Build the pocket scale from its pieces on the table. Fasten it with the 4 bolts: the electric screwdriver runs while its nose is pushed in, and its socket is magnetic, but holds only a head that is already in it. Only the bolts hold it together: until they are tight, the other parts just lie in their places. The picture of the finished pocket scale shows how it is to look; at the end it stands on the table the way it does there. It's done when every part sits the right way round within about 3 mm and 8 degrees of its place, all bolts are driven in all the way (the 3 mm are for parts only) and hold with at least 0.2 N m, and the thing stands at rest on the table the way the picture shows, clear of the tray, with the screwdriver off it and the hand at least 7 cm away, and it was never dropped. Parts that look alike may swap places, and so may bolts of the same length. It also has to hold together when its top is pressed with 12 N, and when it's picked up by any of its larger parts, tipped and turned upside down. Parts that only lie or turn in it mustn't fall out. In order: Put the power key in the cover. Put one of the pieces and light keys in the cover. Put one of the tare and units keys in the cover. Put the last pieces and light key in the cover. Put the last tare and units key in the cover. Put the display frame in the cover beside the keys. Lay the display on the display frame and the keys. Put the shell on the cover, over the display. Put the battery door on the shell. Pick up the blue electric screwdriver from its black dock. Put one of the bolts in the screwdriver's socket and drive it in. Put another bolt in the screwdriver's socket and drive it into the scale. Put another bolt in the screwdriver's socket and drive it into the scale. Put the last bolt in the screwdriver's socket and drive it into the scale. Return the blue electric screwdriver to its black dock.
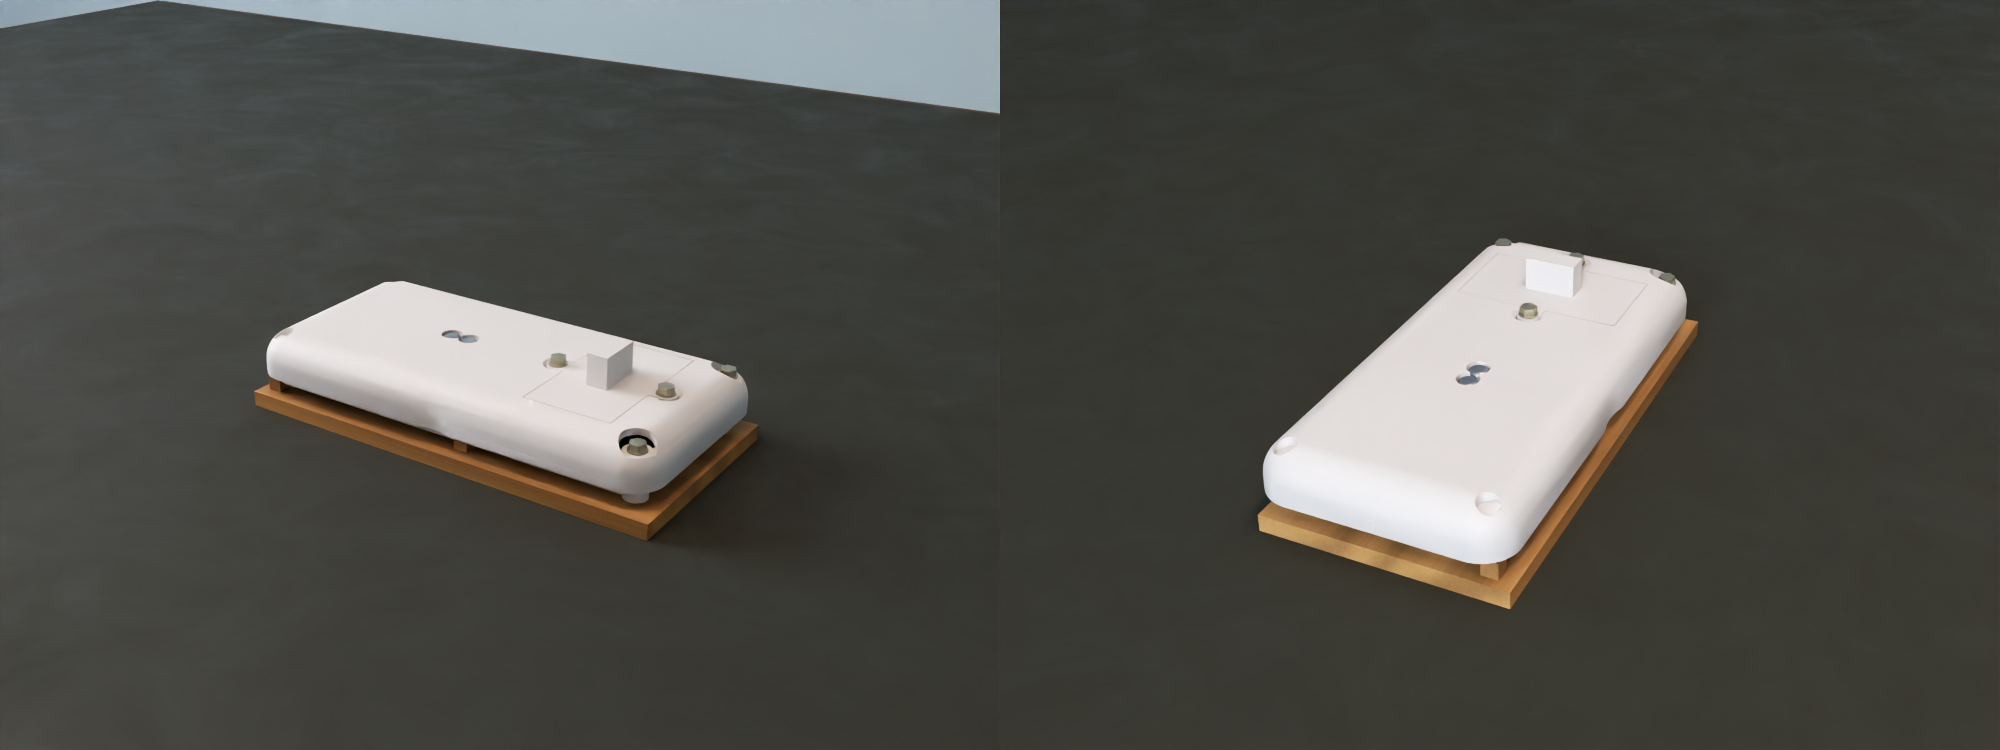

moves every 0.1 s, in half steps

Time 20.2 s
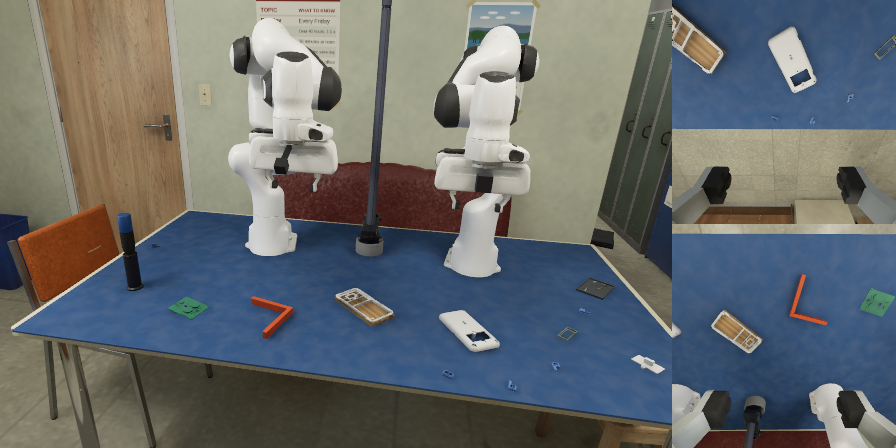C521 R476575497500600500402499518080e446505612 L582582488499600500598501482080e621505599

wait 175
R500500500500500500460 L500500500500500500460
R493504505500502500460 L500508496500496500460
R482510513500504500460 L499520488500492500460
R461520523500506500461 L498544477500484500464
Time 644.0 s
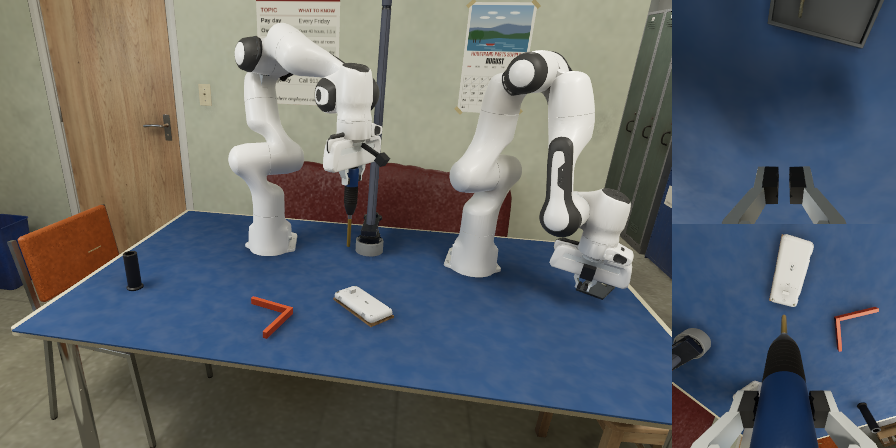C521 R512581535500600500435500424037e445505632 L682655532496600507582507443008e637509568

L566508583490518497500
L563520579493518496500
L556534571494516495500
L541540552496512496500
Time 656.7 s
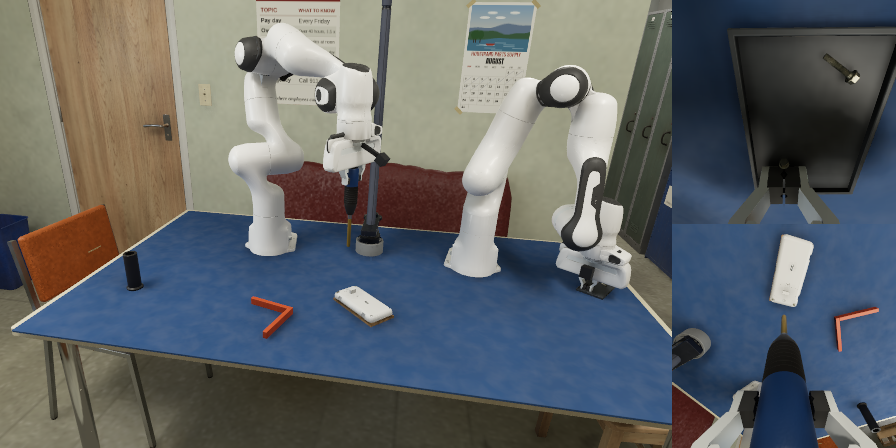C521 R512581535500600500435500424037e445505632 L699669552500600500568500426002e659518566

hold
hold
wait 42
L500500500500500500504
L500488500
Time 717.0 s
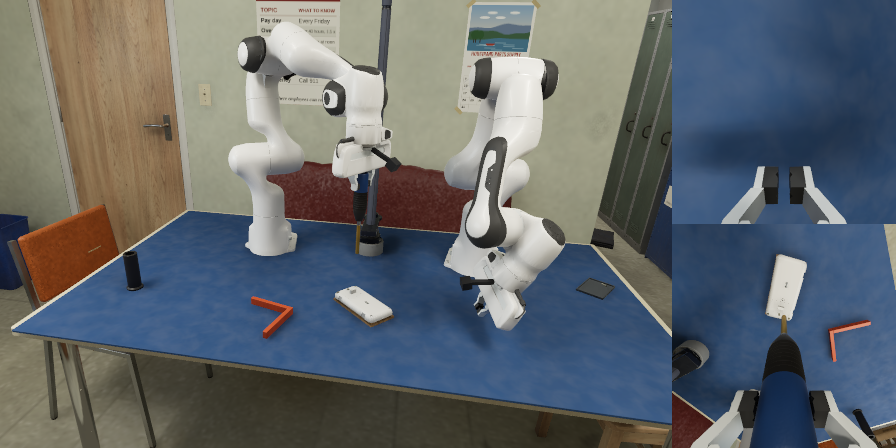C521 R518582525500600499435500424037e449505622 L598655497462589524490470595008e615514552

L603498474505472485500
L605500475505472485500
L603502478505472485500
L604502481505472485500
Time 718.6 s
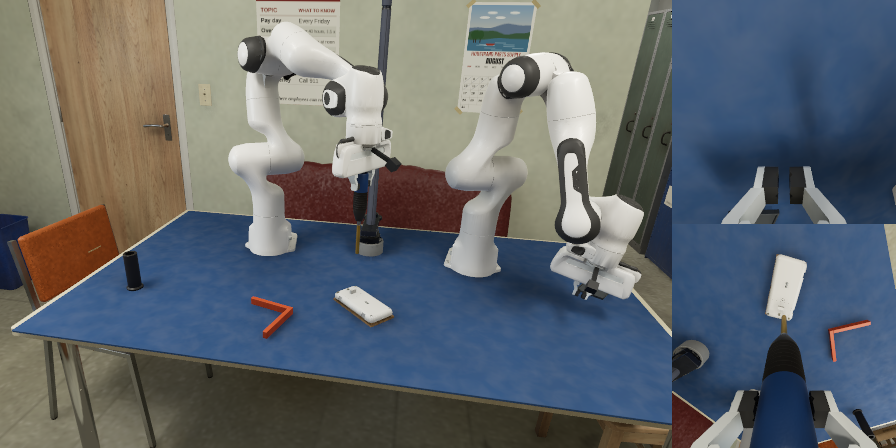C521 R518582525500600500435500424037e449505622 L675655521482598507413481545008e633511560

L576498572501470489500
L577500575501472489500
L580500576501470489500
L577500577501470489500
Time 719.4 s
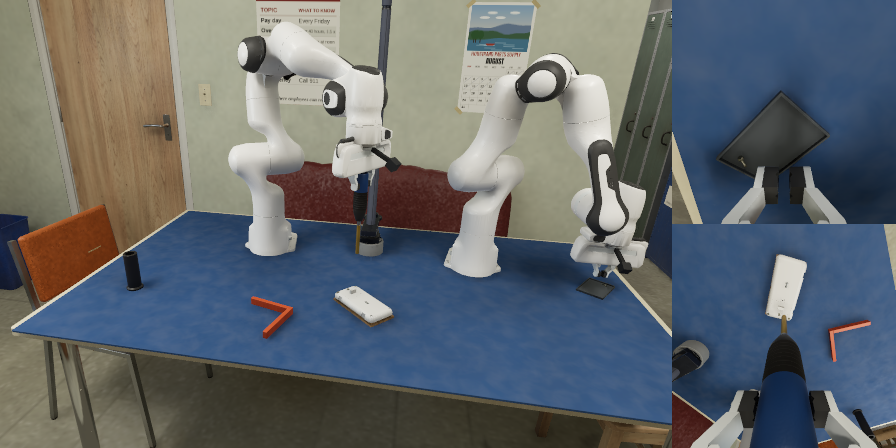C521 R518582525500600499435500424037e449505622 L707656552495600502400495503008e643512563

L563528566499470488500e552528477
L550538552498476490500
L535542538498482495500
L518538518499490497500
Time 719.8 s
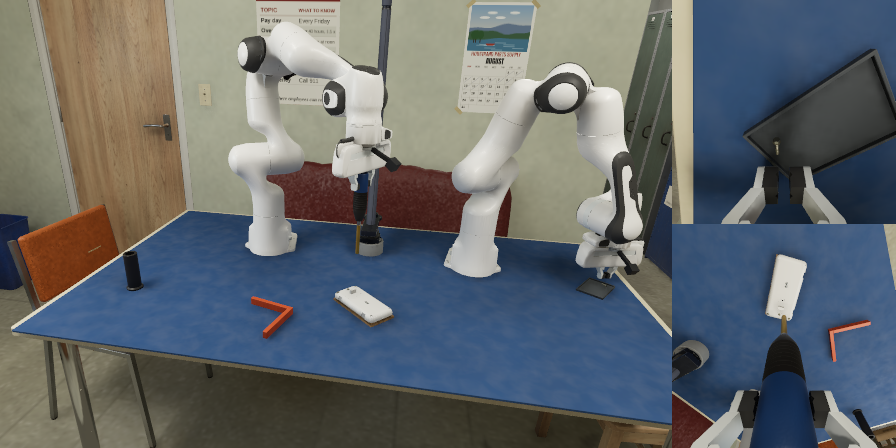C521 R518582525500600499435500424037e449505622 L716664561500600500401500486008e654518558

L509530509
L502516501
hold
hold
hold
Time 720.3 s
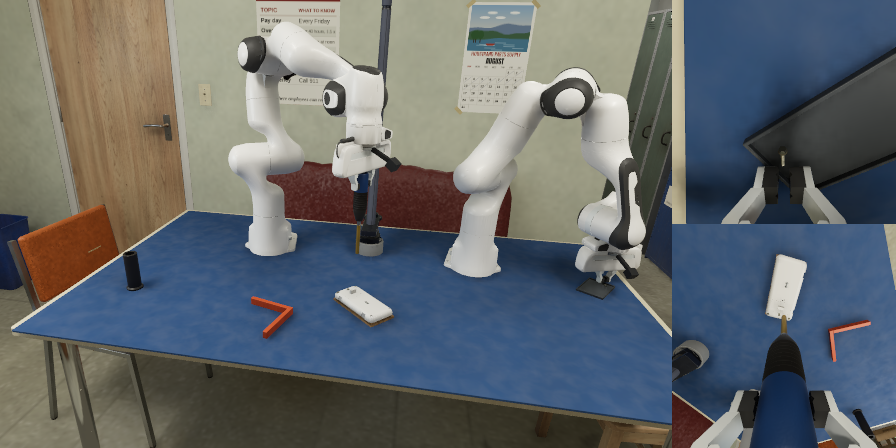C521 R518582525500600499435500424037e449505622 L717666562500600500401500486008e658521557

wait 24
L501500498500500500503
L501502494500504500500
L503504490500508500500
L502506492
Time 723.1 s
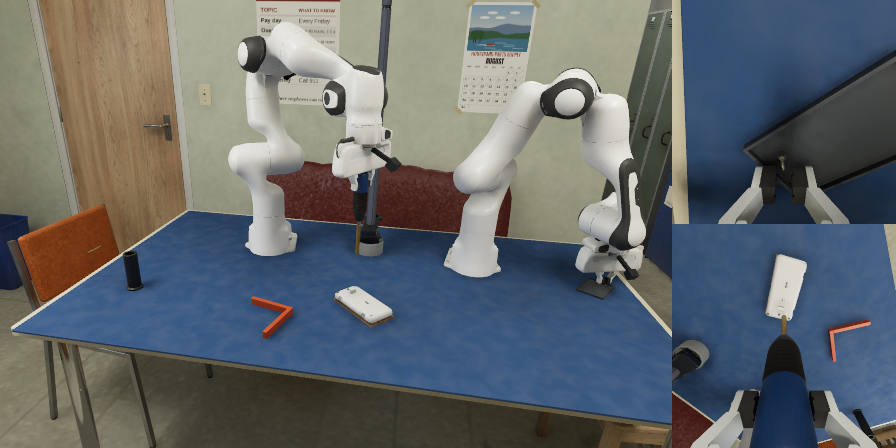C521 R518582525500600499435500424037e449505622 L717667561500600500401500489011e658522556

L502506496500506500500
L499504497500512500500
L498502499500518500500
L496502500500526500500
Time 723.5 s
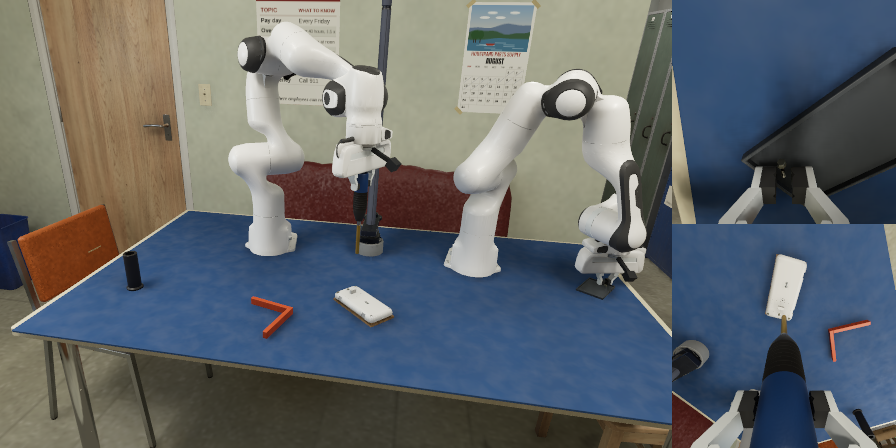C521 R518582525500600499435500424037e449505622 L717668560500600500400500497011e659522556

L495500502500532500500
L494500499500536500500
L494500499500536500500
L495500502500536500500
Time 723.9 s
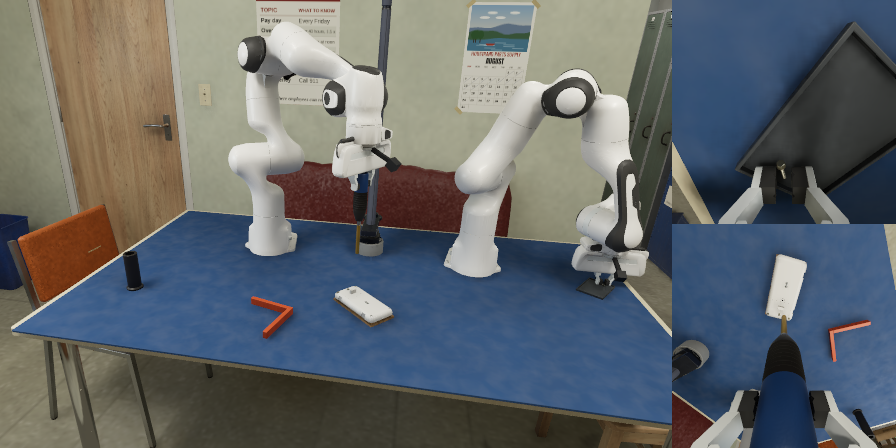C521 R518582525500600499435500424037e449505622 L716668560500600500403500523011e659522558

L496498503500536500500
L495500502500534500500
L495500502500534500500
L494500504500536500500
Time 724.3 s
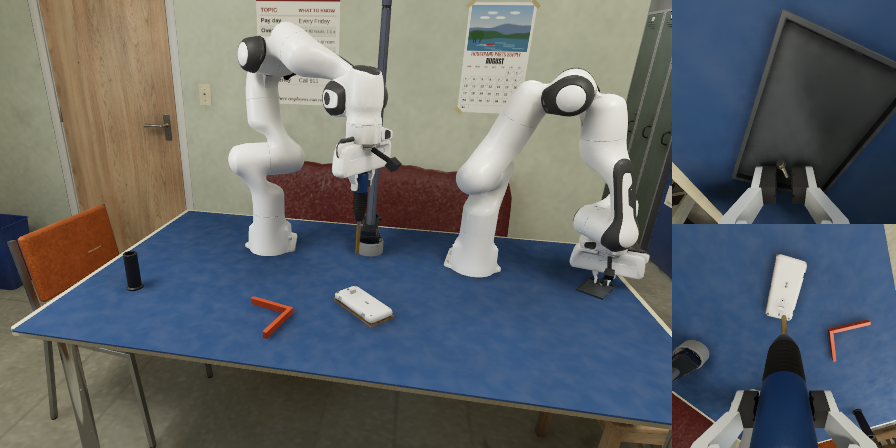C521 R518582525500600499435500424037e449505622 L715668561501600500412500547011e660521560

L494500504499534502500
L494502504499530502500
L496500503500524500500
L497500501500518500500
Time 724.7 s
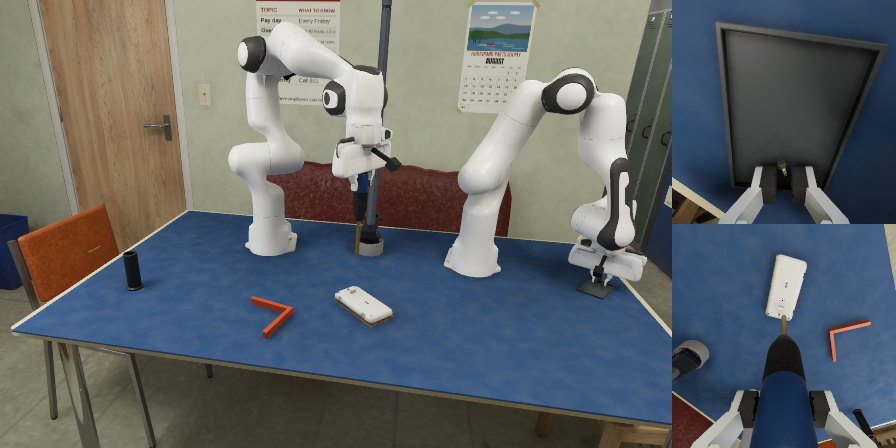C521 R518582525500600499435500424037e449505622 L714668561500600500425500566011e660520562

L499500502500510500500
L500500500500504500500
L500498500
L500494500
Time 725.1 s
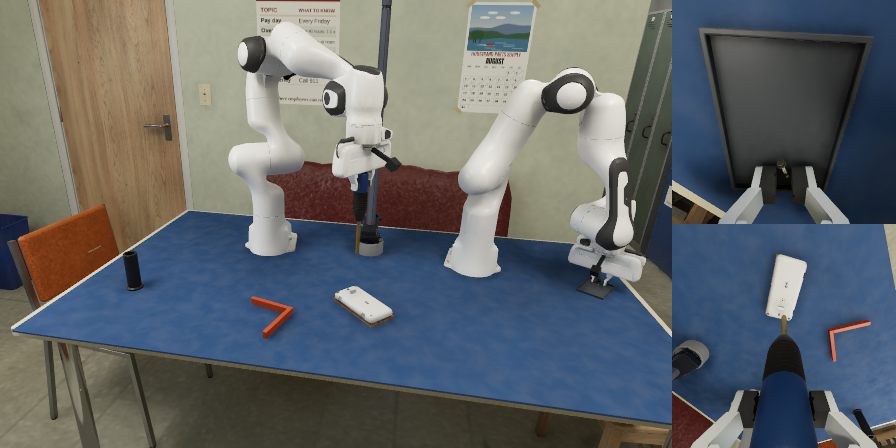C521 R518582525500600499435500424037e449505622 L714668562500600500428500570011e660520563

L501492503500498500503
L504494504500492500500
L506500505500486500500
L507502504500488500495
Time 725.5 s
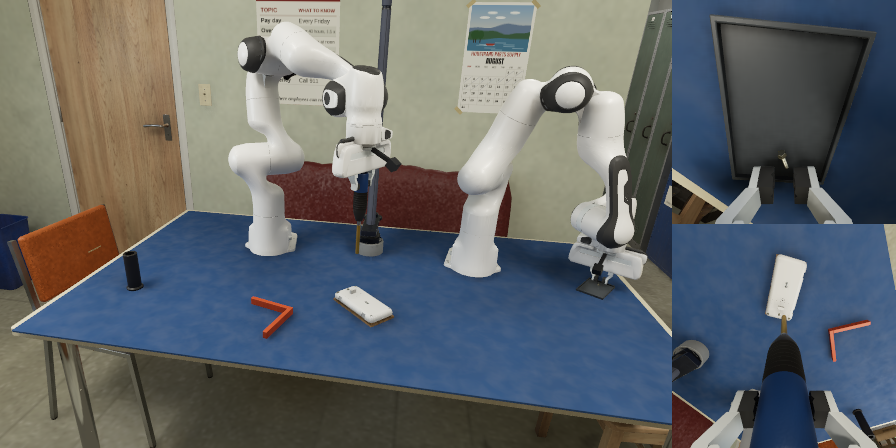C521 R518582525500600499435500424037e449505622 L714667562500600500425500566014e659520563

L505500503500492500500
hold
hold
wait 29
L499500502500498500500
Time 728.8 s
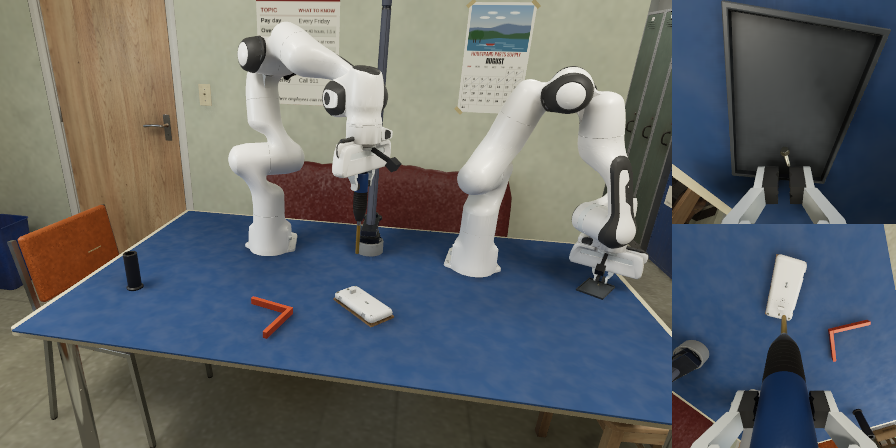C521 R518582525500600499435500424037e449505622 L715667563500600500422500563008e660520563

L499502502500492500500
L497502501500486500500
L496504498500480500500
L496504498500480500500
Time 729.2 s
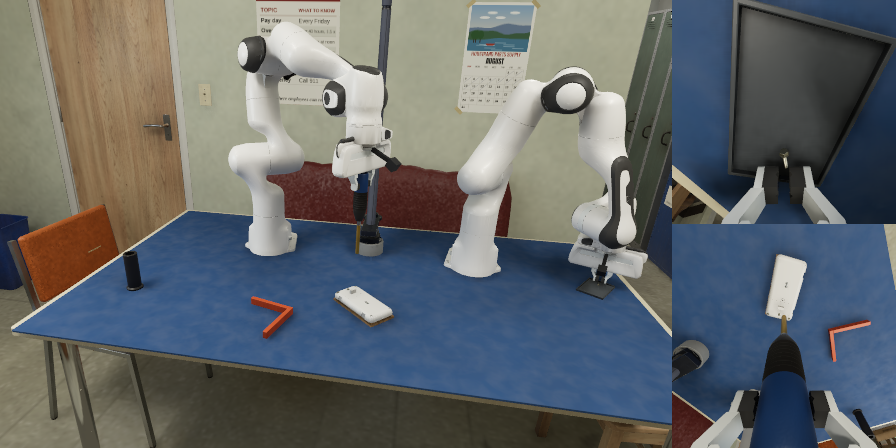C521 R518582525500600499435500424037e449505622 L715667563500600500417500555008e660520562

L497506501500484500500
L499504502500490500500
L500506500
hold
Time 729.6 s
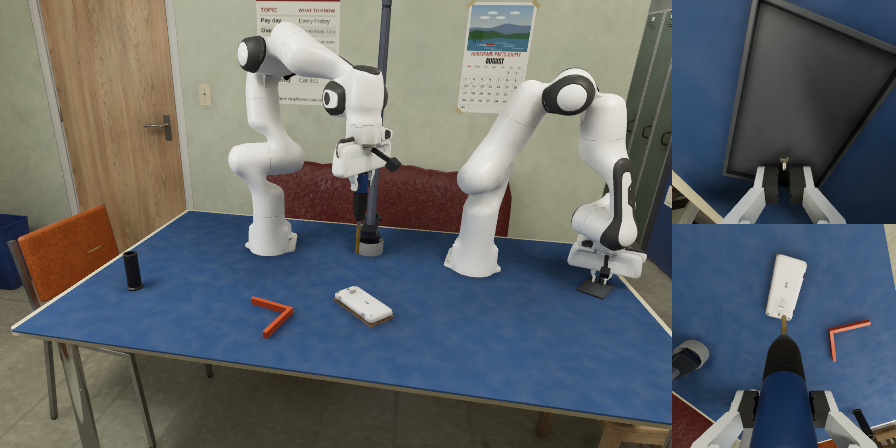C521 R518582525500600499435500424037e449505622 L714668563500600500412500548008e660521561

L500504500500500500500
hold
hold
L500500500
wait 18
L500500500500500500497
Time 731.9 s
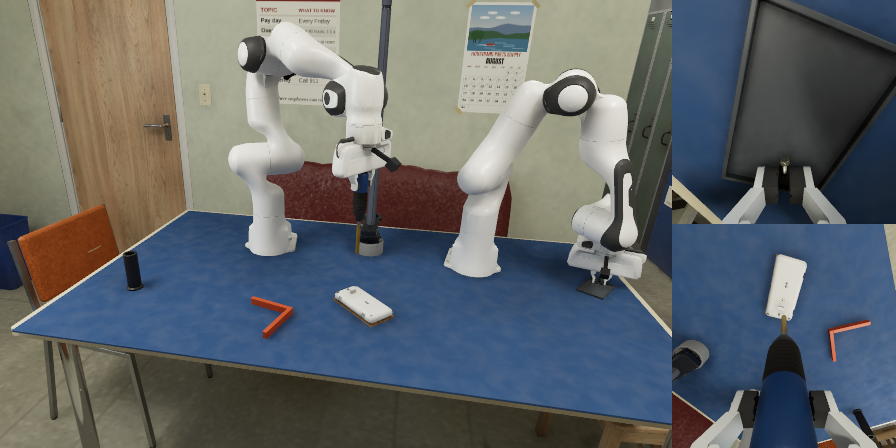C521 R518582525500600499435500424037e449505622 L714669563500600500412500548008e661521561

hold
hold
L499500497500500500505
L497500496
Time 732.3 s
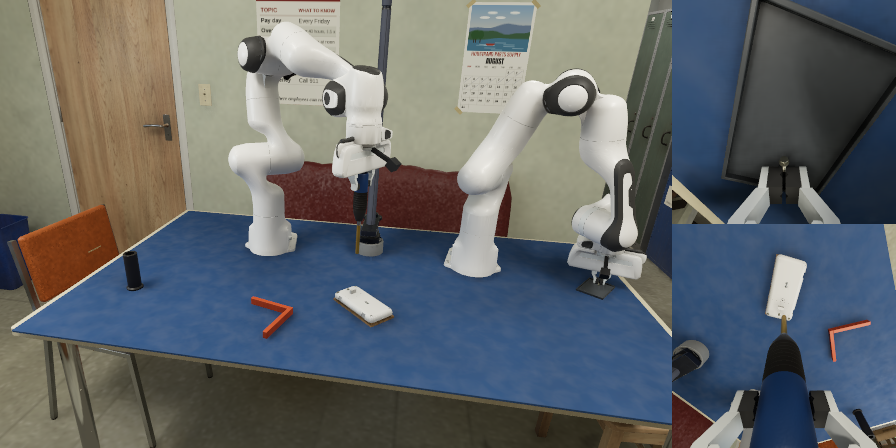C521 R518582525500600499435500424037e449505622 L714669563500600500412500548002e661521561

L497500496
L497502496
hold
L500500500500500500497
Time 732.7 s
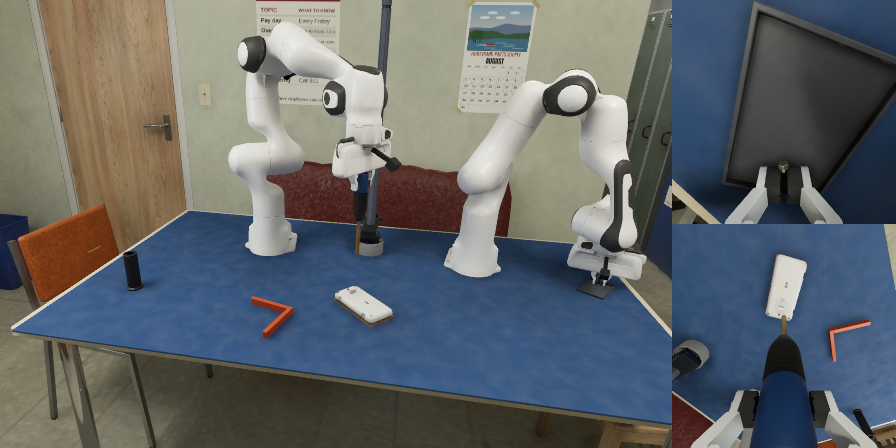C521 R518582525500600499435500424037e449505622 L714669562500600500412500548005e661521561

hold
hold
hold
hold
hold
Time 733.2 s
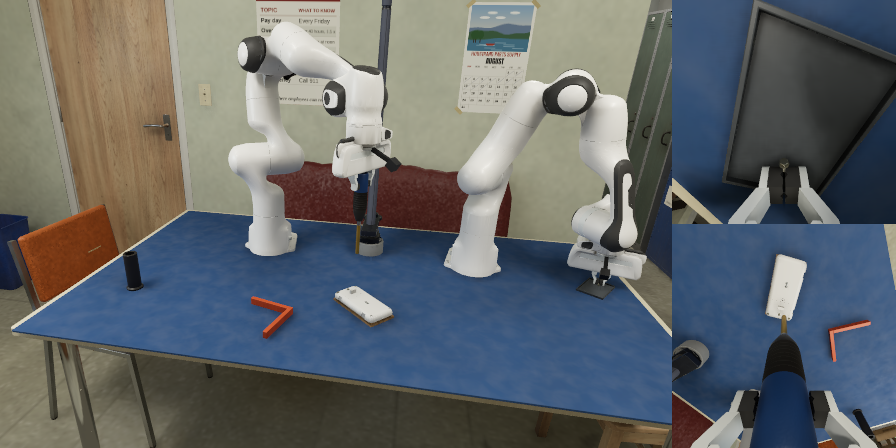C521 R518582525500600499435500424037e449505622 L714669562501600500412501548002e661521561

L500500500500500500507
hold
hold
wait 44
L500498500500500500504
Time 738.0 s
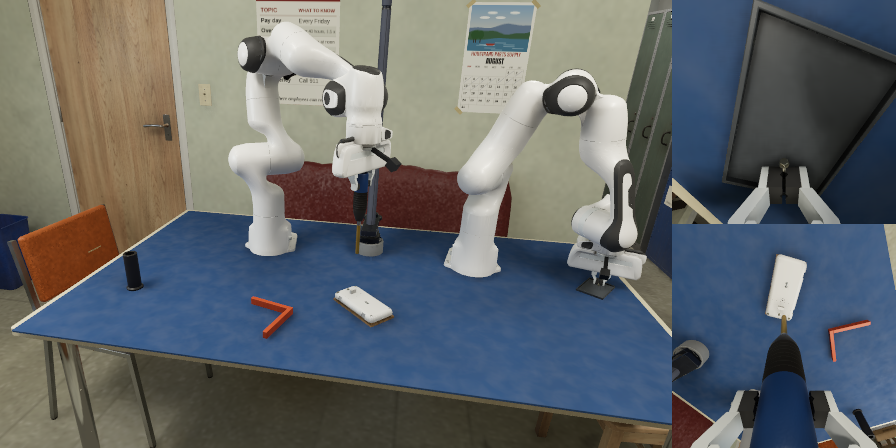C521 R518582525500600499435500424037e449505622 L714669562500600500412500548002e661521561

L498486499
L497468496
L492444489502504505500
L480428481504510511500
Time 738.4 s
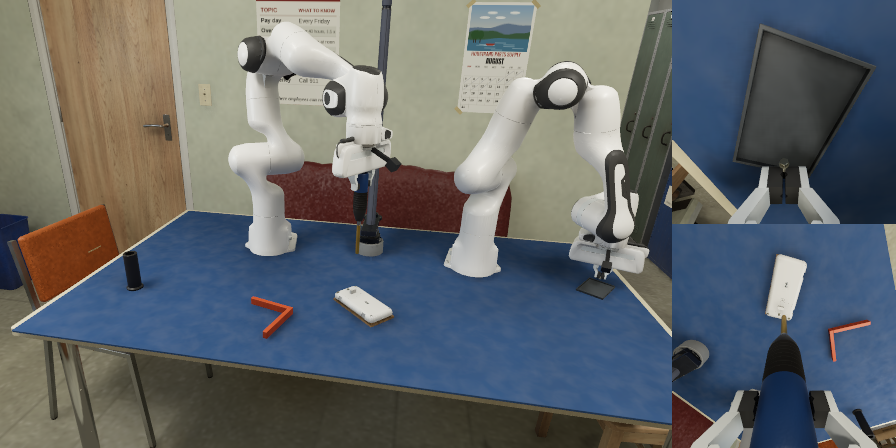C521 R518582525500600500435500424037e449505622 L713660561498600500413498550002e654517563

L465422467504516513500
L451428455504520518500
L437446443505522521500
L427464436504522522500
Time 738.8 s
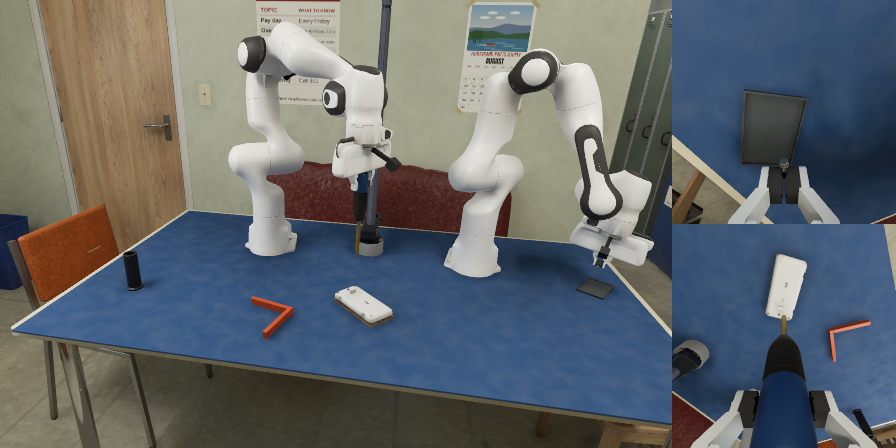C521 R518582525500600500435500424037e449505622 L701647551486599505422486561002e640508576

L422482429502520523500
L422490425500520522500
L421496422498520521500
L423496423498518521500
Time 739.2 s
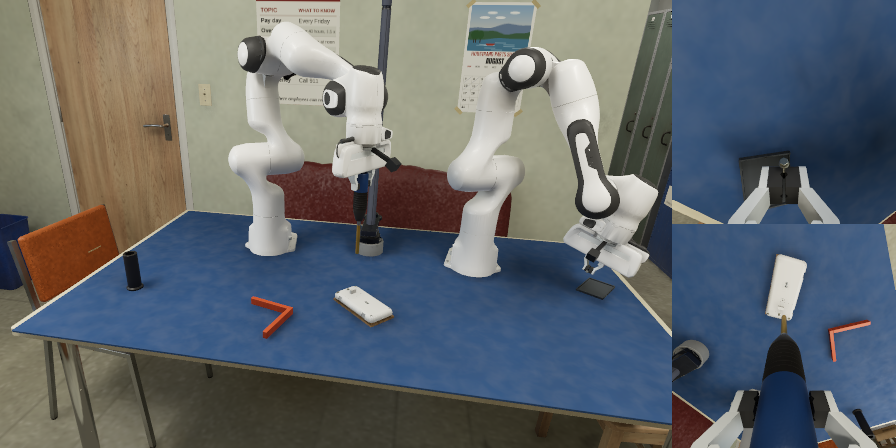C521 R518582526500600499435499424037e449505622 L685645535472596509435474572002e636507577

L423498425500518522500
L423498425500518522500
L423500425498518521500
L425500426498518521500
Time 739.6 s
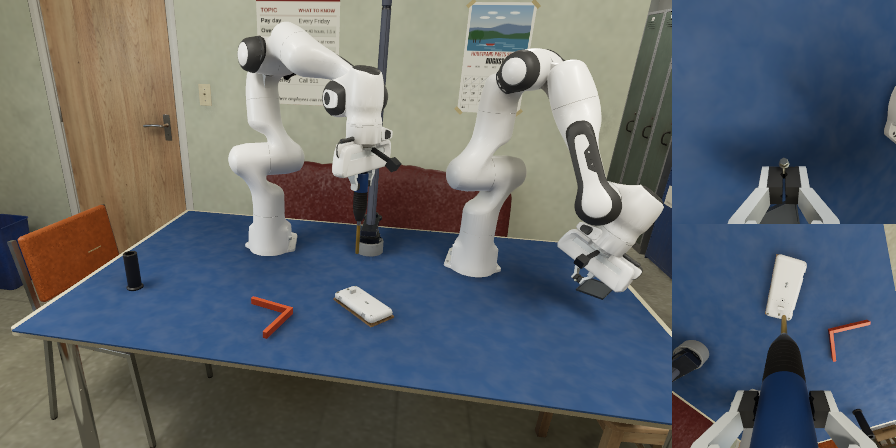C521 R518582525500600499435499424037e449505622 L669645521460591514449465579002e634508570

L425502426498518521500
L423502425498518521500
L422500425500518522500
L421496426499518524500
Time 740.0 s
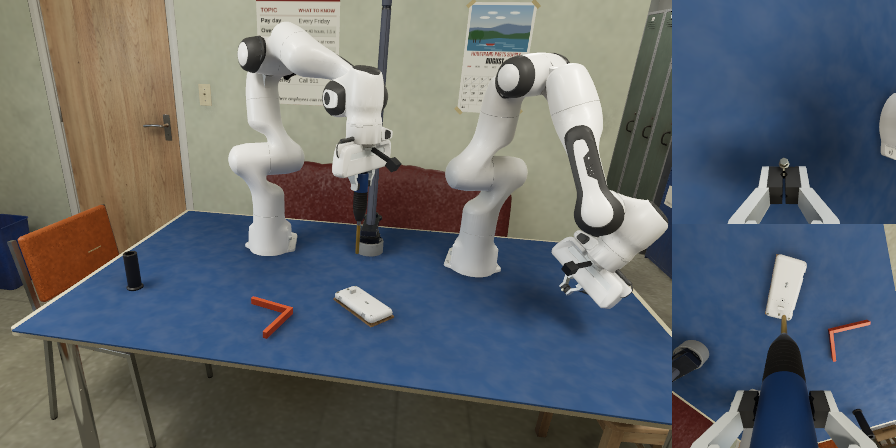C521 R518582525500600499435499424037e449505622 L653645506450584521466458584002e632511559

L416498431497518523500
L410500439496518525500
L402500455495516527500
L397498473493514528500
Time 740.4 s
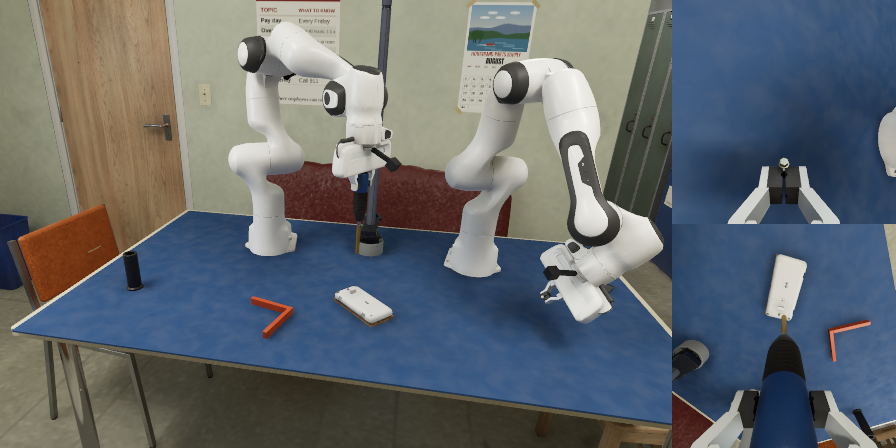C521 R518582525500600499435499424037e449505622 L633644495439574527485456588002e629514551

L394492491491512527500
L394490507491512527500
L395490517489510526500
L396494524491508527500
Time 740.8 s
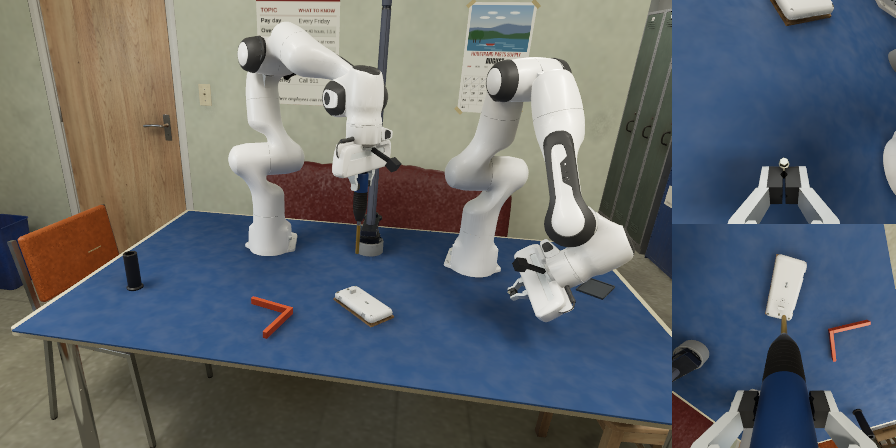C521 R518582525500600500435500424037e449505622 L612642498429564528501460592002e625514551

L397492526491508527500
L397492526492508525500
L397492526490508524500
L396492528491510527500
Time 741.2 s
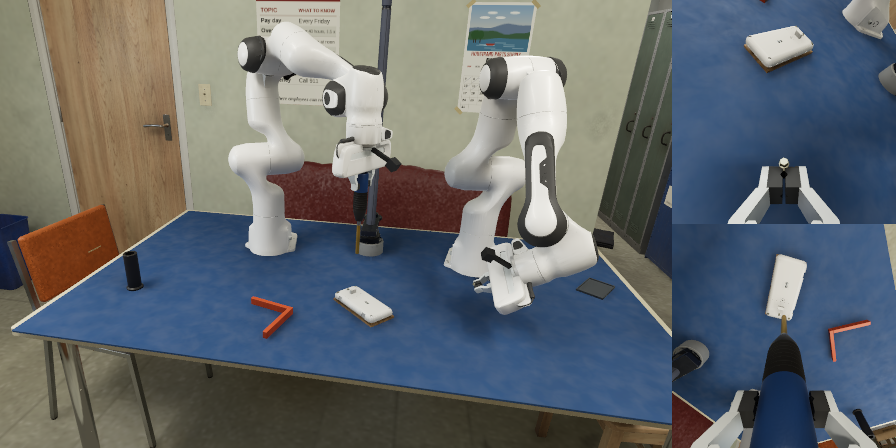C521 R518582525500600499435500424037e449505622 L591641504421553530514467593002e621513553

L394490527491510527500
L395490525492508525500
L393490525490508524500
L394492527491508527500
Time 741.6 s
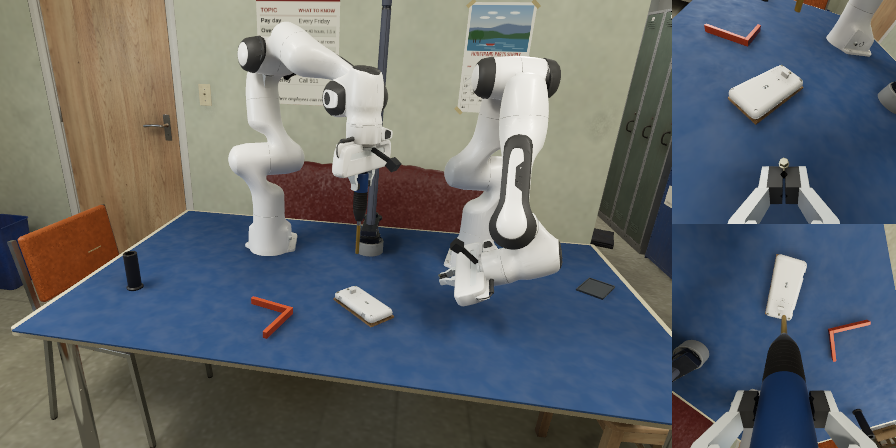C521 R518582525500600499435499424037e449505622 L569638510415540534526476594002e617513552

L392494528491508527500
L392492528492508525500
L392490528492508525500
L396490528491508527500
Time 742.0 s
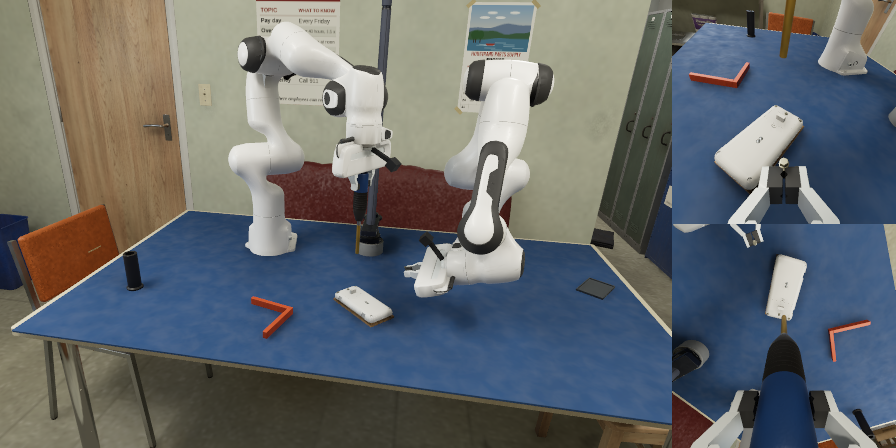C521 R518582525500600499435499424037e449505622 L547636516411527538536487593002e611516549

L399492527489508526500
L401492526490506524500
L414494524493504519500e480518478
L429496520495504513500
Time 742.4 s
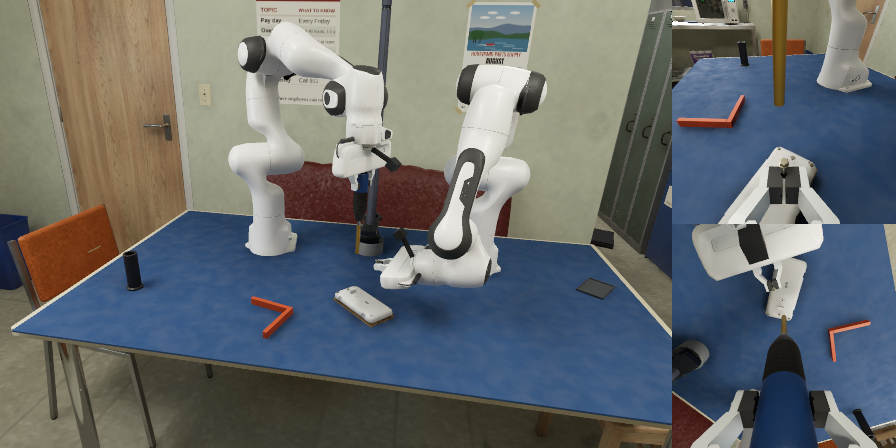C521 R518582525500600499435499424037e449505622 L528635522410515542542498591002e605519545

L444500519498502508500
L451502518
L464504513499498502500
L474502512
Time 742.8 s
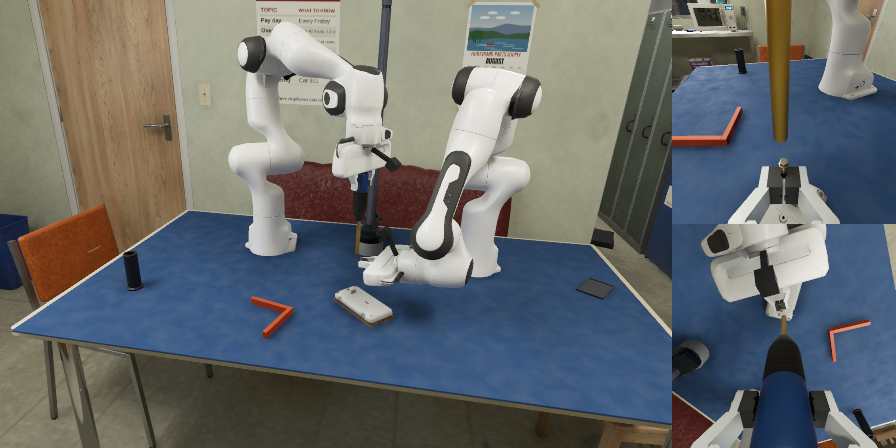C521 R518582525500600499435500424037e449505622 L519635526410513543543500590002e602521543

hold
hold
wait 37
R502500501
R504506500
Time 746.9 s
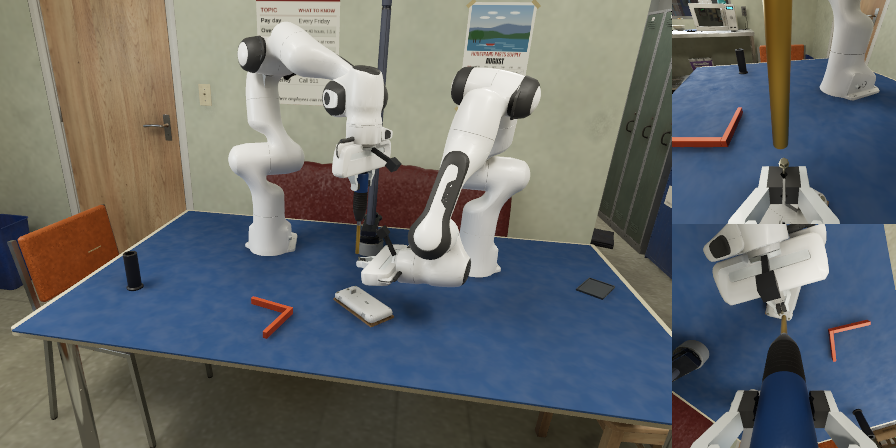C521 R518582525500600499435500424037e449505622 L518635526410513542542500591002e601521543

R504510500
R504512500
R504510500
R503508499
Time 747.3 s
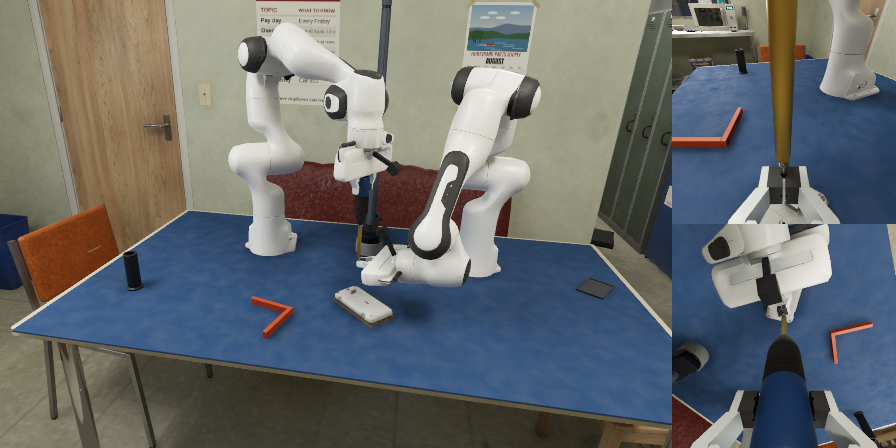C521 R519585525500600499435499424037e450505621 L518635526410513542542500591002e601521543

R502504501
R502506501
hold
L498496499
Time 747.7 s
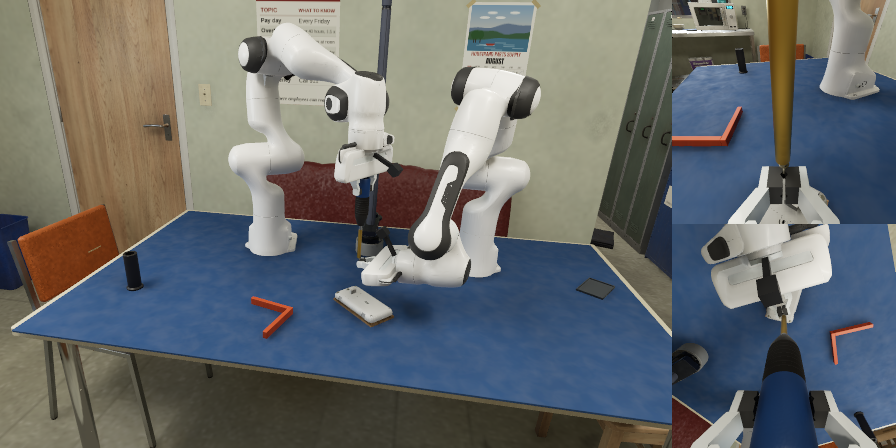C521 R519585525499600499435499424037e450505620 L518636526410513542542500591002e601521543

hold
R500504500
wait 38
R502504501501484498500
R502504501501454498500
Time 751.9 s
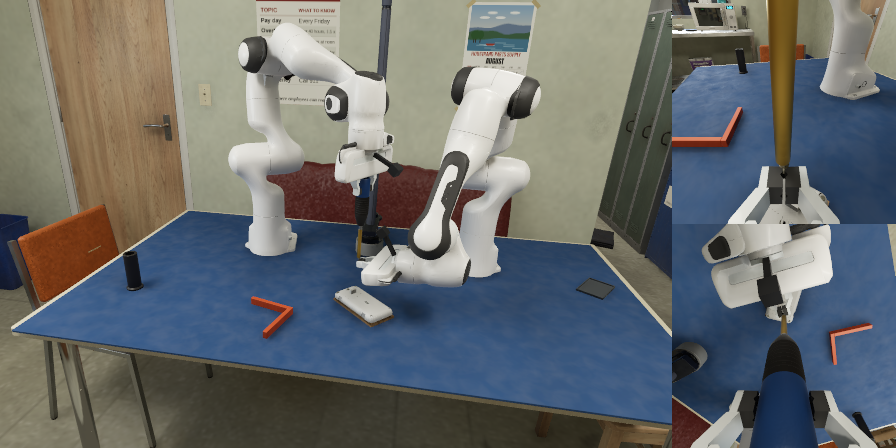C521 R519585525500600499439499421037e450505620 L518636526410513542542500591002e601521543

R504504502501432498500
R504504500501424498500
R504504500500458500500
R503504499498518499500
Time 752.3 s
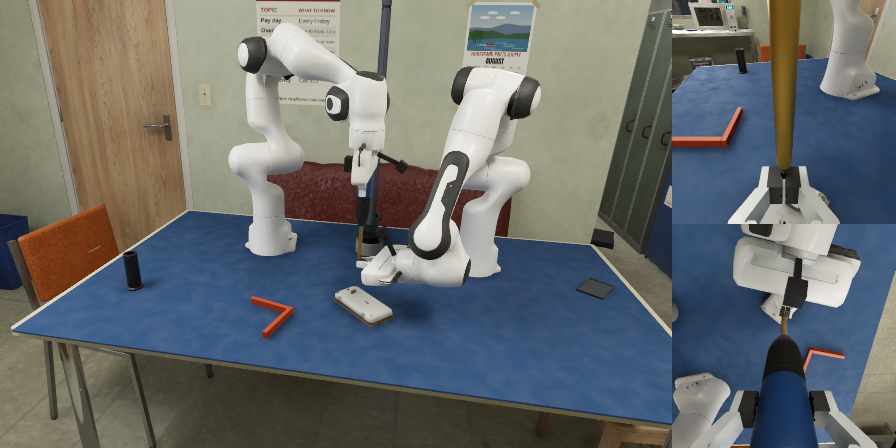C521 R520586525499600500478500402037e450505619 L518636526410513542542500591002e601521543

R500504500499560497500
R499502497499574497500 L499498502
R500502500499576497500
R500502500499576497500
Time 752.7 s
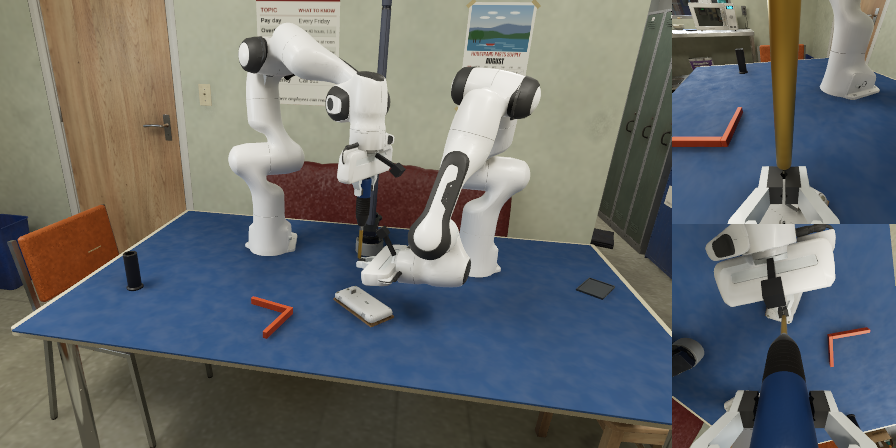C521 R520586525499600500435499424037e451505620 L518636526410513542542500591002e601521543

R500502500499576497500
R500500500501576498500
R500502500501542498500
R500502500499482497500
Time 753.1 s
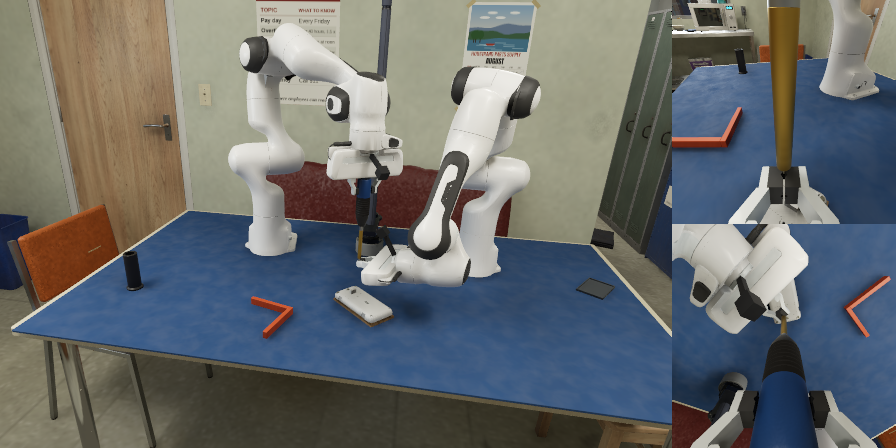C521 R519586525499600499407499463037e451505620 L518635526410513542543500590002e601521543

R500502500501438498500
R501500503501424498500
R501500503500442500500
R499500502500472500500
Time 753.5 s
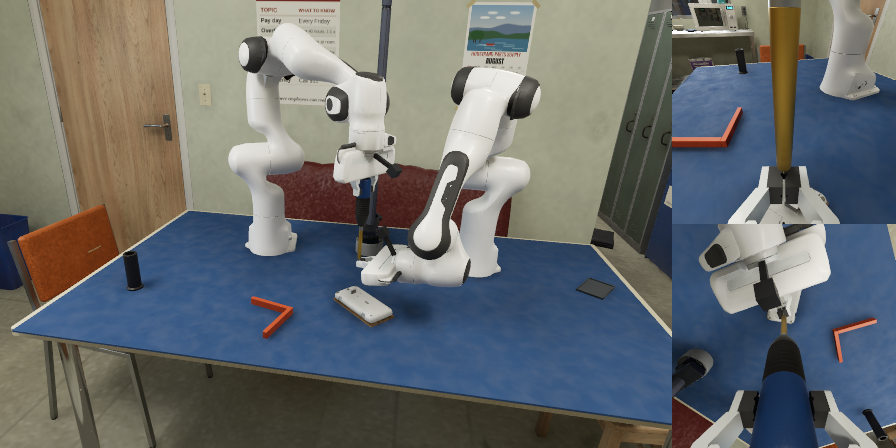C521 R519586525500600499433499426037e450505620 L518635526410513542542500591002e601521543

R500502500501494498500
hold
hold
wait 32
L500498500500500500515
